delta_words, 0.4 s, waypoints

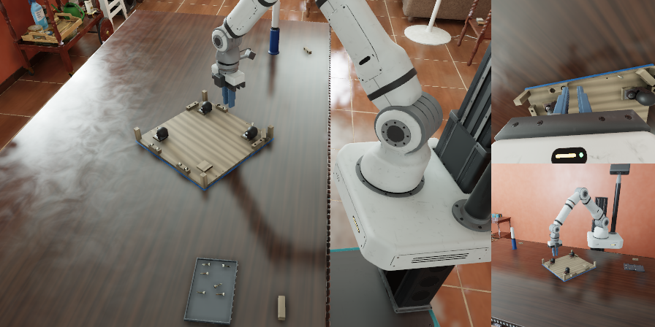R -53 719 1067, 0 100 0, 66 0 -75, 16. Base. Camera 776, 0 68 73, 100 0 0

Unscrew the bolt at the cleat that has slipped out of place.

R right 19 near 17 cw 17 B500500500
